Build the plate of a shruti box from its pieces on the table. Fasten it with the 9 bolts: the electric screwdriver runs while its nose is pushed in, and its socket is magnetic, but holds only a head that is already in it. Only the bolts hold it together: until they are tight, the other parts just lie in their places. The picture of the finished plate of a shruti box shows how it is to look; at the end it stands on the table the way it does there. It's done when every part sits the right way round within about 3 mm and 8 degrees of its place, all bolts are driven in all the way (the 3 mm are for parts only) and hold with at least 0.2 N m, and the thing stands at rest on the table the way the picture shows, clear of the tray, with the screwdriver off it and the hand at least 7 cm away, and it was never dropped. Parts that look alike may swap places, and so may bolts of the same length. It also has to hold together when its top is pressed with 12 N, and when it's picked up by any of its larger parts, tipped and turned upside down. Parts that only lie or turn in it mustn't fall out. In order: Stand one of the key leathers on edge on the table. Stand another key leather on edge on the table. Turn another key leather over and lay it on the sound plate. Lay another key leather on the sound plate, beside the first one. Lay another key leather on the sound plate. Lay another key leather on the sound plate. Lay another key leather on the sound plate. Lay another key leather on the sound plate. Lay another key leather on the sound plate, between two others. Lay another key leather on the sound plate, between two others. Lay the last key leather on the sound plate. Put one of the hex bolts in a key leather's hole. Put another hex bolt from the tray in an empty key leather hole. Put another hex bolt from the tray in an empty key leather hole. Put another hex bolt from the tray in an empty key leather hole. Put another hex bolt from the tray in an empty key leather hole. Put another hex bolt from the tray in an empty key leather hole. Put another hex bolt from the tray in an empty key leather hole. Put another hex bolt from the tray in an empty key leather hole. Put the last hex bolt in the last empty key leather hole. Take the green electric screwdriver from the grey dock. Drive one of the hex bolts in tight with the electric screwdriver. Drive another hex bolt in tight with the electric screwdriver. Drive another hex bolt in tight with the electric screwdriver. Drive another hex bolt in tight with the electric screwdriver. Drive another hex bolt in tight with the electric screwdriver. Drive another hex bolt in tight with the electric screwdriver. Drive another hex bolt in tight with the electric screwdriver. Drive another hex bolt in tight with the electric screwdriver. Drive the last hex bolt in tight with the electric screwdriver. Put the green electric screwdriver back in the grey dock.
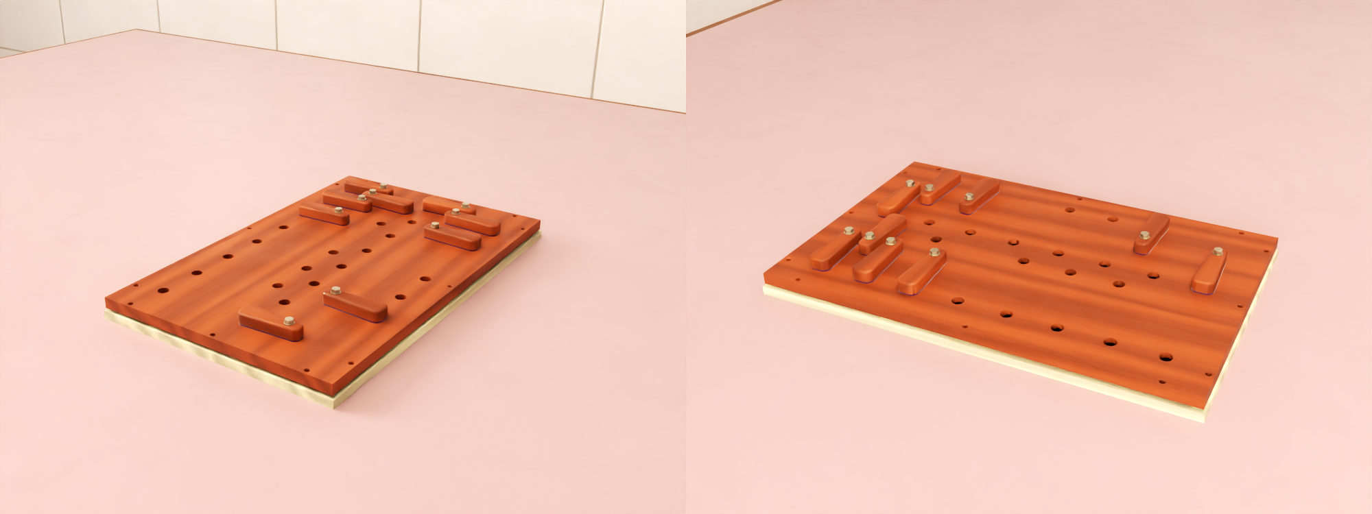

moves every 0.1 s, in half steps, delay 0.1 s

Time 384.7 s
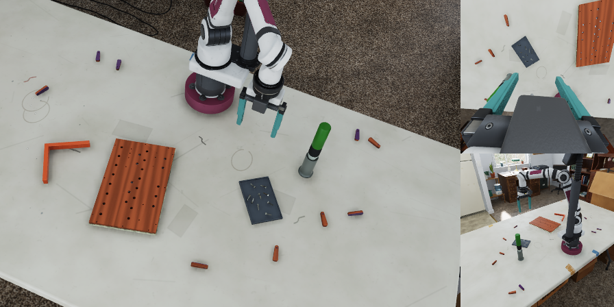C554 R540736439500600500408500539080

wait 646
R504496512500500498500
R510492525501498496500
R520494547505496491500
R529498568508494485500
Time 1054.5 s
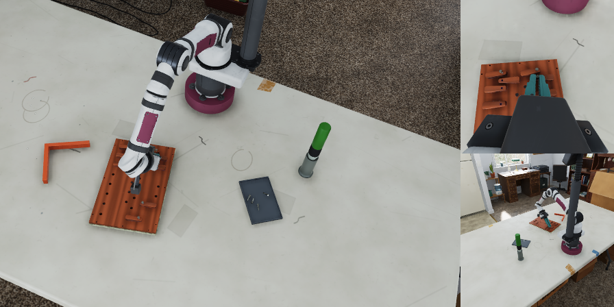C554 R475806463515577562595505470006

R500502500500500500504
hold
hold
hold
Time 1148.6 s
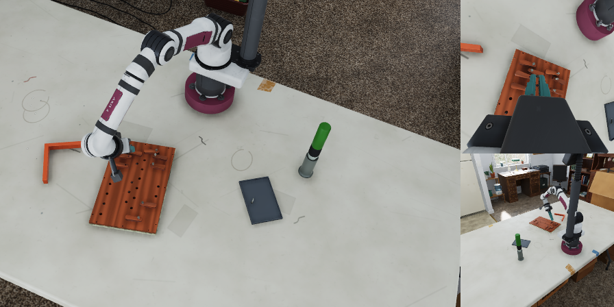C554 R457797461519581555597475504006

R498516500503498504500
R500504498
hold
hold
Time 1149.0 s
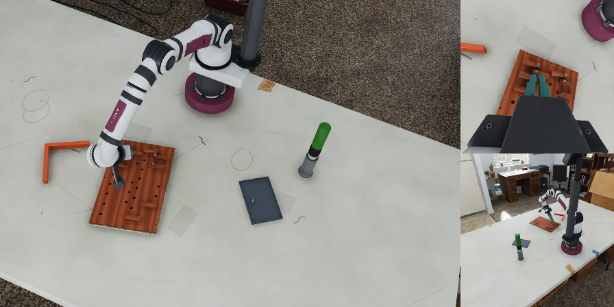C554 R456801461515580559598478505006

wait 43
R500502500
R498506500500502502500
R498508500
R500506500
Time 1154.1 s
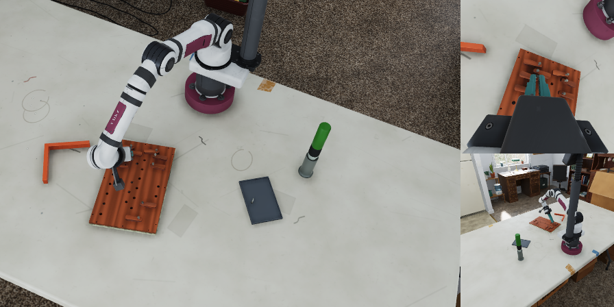C554 R456802461514580558598479504006

R500502500
hold
R500504500
hold
R500506500
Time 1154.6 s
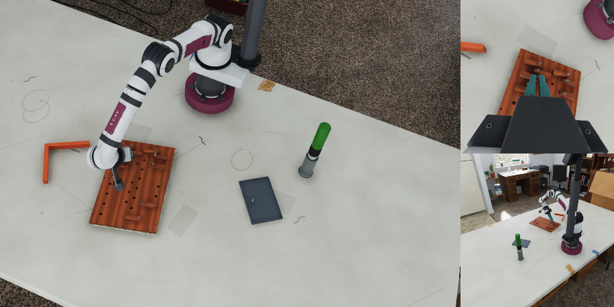C554 R456803461515580559598479504006

hold
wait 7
R500502500
R502500498
R500500498
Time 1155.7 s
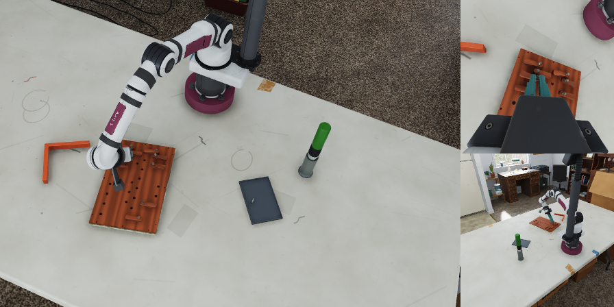C554 R456803461514580559598479504006

R500500498
hold
R502500500
R502500502
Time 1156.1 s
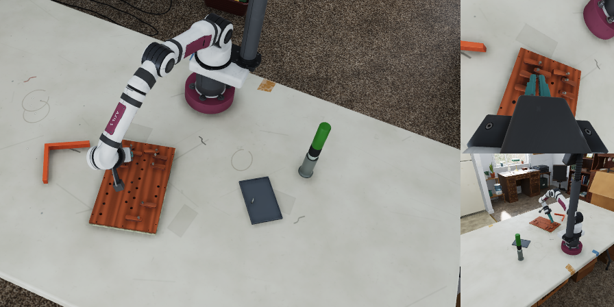C554 R456803461514580558598479504006

R500500502
R498500502
hold
R498502500
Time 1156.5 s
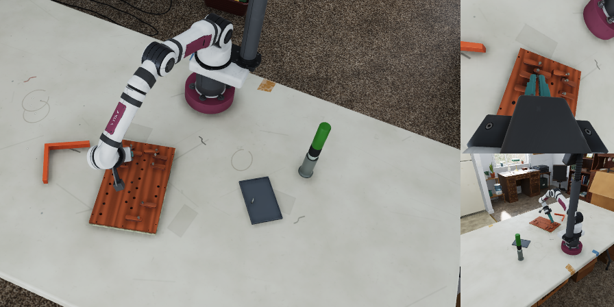C554 R456803461515580558598479504006

hold
R500500498
R500500498
hold
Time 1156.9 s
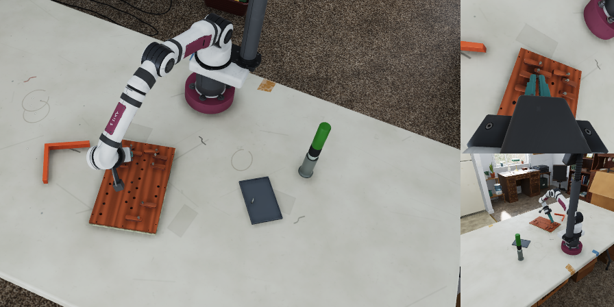C554 R456803461514580558598479504006

hold
R502502502
hold
R500502500
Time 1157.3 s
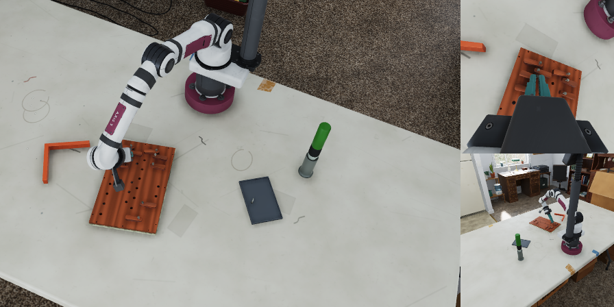C554 R456803461514580558598479504006

hold
hold
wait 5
R500502500
R500504502
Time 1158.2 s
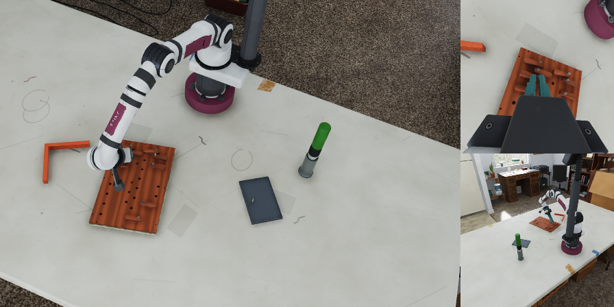C554 R456804461514580558598479504006

R500506502
hold
R500502500
R500502500
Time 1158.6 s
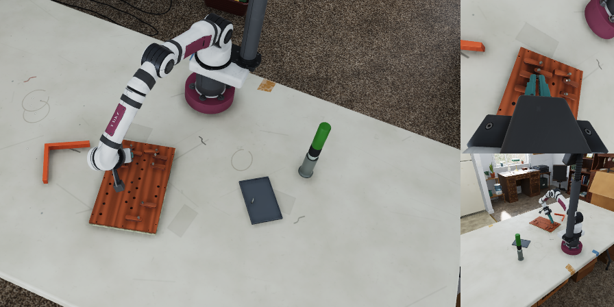C554 R456805462514580558598479504006

hold
R500502500500500500514
R500502500500500500504
hold
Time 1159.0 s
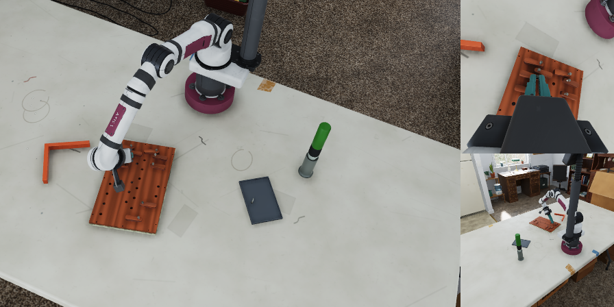C554 R456805462514580558598479504006

hold
hold
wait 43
R500492500
R500480500
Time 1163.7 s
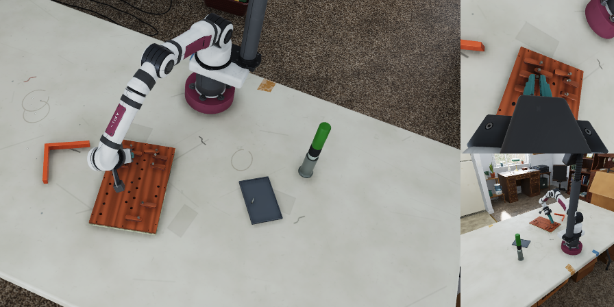C554 R456805462514580558598479504010

R509470494497494494500
R524468486494484487500
R541474479493470479500
R558482472489460471500
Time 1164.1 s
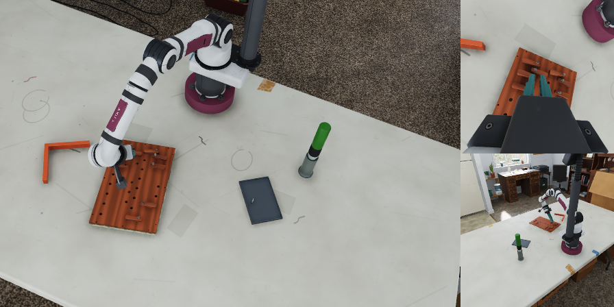C554 R458800460515581557596475510010

R568490471486454466508
R572496468486450464500
R574498468486450464500
R576500467486450466500
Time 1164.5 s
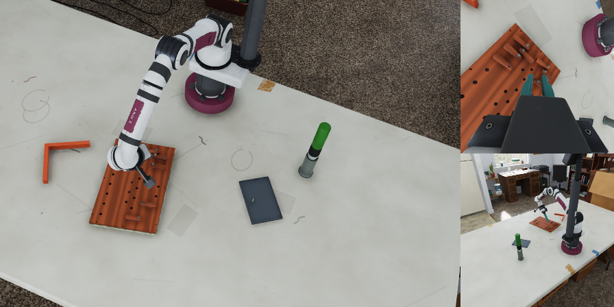C554 R471797454514582555580458542018

R576502469486450466500
R578504471486448466500
R578504471484448466500
R577504473484448466500
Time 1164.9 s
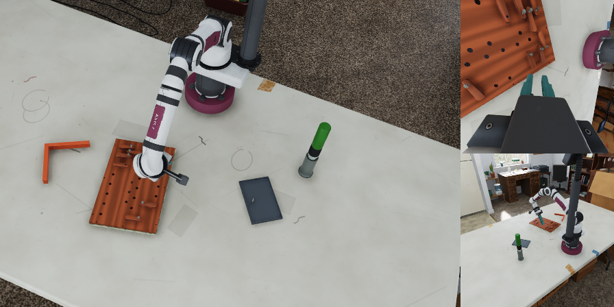C554 R487797448514584552547448571018

R577504473486448466500
R579504475487448468500
R579504475485448468500
R581504477485448468500
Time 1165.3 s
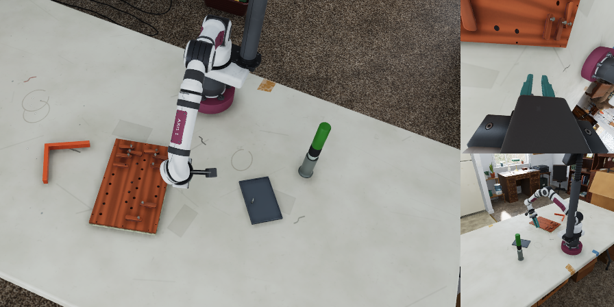C554 R502798443514586550503450586018

R580506479485448470500
R580508481485446470500
R580508483485446470500
R582508483485446470500
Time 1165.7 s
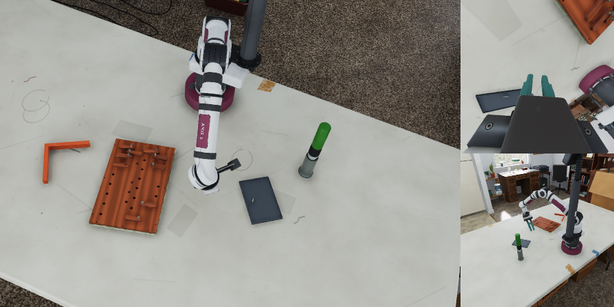C554 R519800438514588546460463584018

R582508483485446472500
R581512485485446472500
R577516487486448474500
R573518488486452476500
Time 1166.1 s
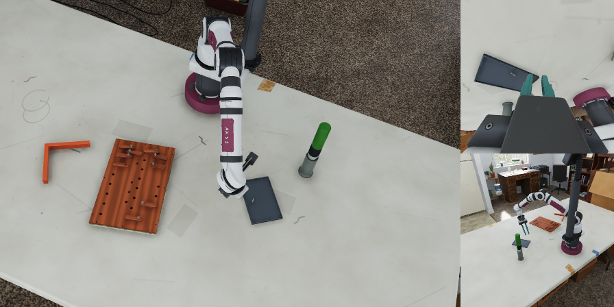C554 R536802435514589543424482562018

R559522490489462480500
R539526494492474487500
R520522497495488493500
R508510499497496496500
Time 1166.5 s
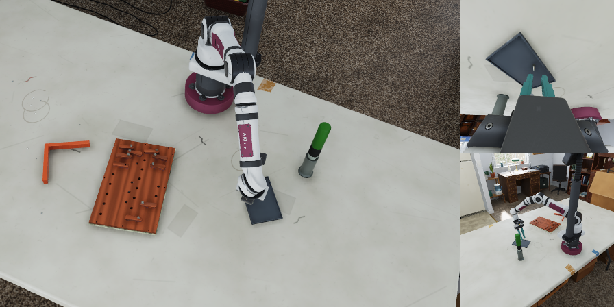C554 R548806433514590540408497539018

hold
hold
hold
hold
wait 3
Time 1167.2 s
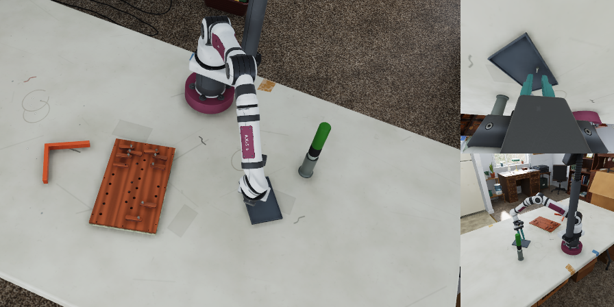C554 R549808432515591540407499537018

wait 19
R500502500500500500491
R500506500
R500510498
R502512498
R502514498
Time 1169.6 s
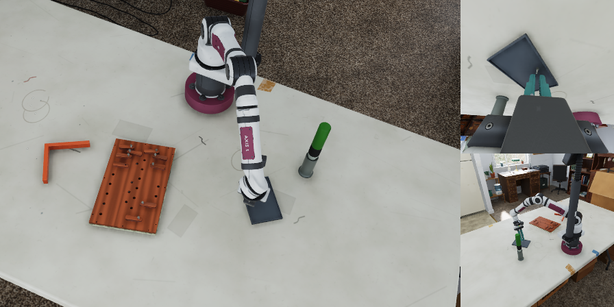C554 R549809432515591540407499537008

R500512500
R500508500
R500506500
hold
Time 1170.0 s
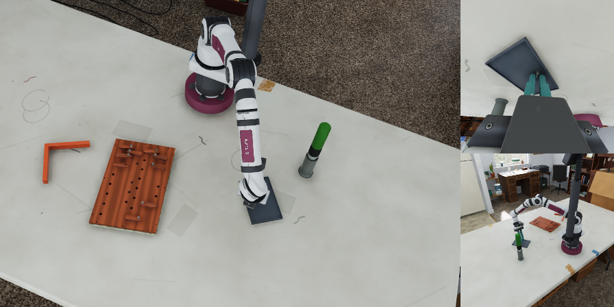C554 R549811432515591540407499537008

R500504500500500500492
hold
hold
hold
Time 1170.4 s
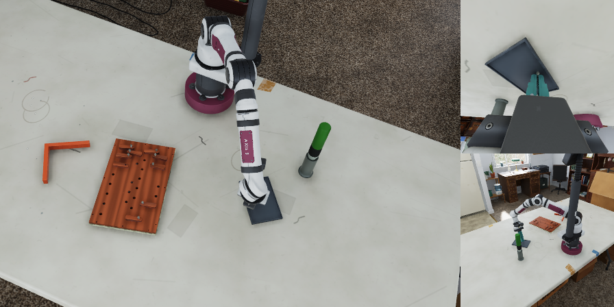C554 R549811432515590540407499537002

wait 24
R502500500
R502490500
R505482505500506500500
R509482517500518500500
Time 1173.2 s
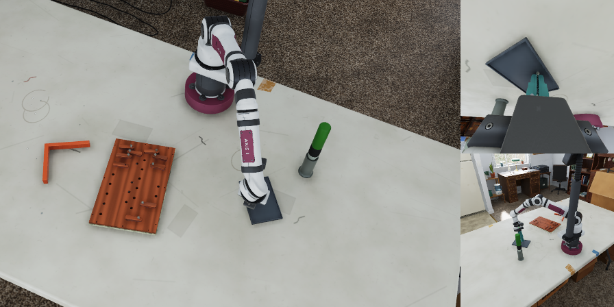C554 R549811432515591540407499537002

R517488528500530500500
R522492535500540500500
R522498537500542500500
R517504530502534500500
